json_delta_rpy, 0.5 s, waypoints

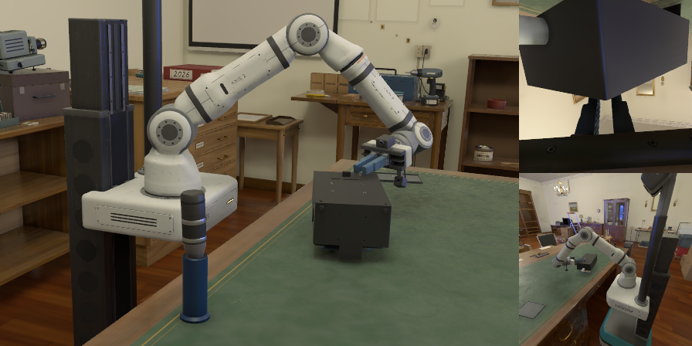R 540 -10 140, -41 -89 -18, 91 -41 0, 13. Base. Camera 771 -1409 461, -31 92 -24, 94 33 3

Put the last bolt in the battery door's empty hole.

{"arm": {"position": {"x": -0.9, "y": 82.9, "z": 10.7}, "rotation": {"roll": 4.6, "pitch": -6.4, "yaw": -5.3}, "grip": 0.16}, "base": {"forward": -0.1, "left": 0.0, "turn_left": 0.0}}
